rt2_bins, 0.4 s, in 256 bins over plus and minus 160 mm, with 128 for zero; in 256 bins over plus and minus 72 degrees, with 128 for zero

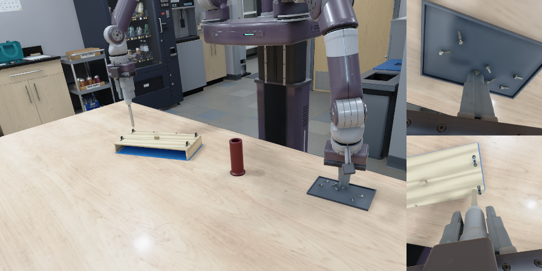R 491 -265 201, 1 1 -100, 43 -90 -1, 35. L 309 507 18, -25 -8 -97, 30 -95 0, 0. Base. Camera 1031 804 487, -59 -70 -39, -73 67 -10

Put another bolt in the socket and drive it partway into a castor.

0 128 128 128 128 128 128 255 128 128 128 128 128 128 217 128 128 128
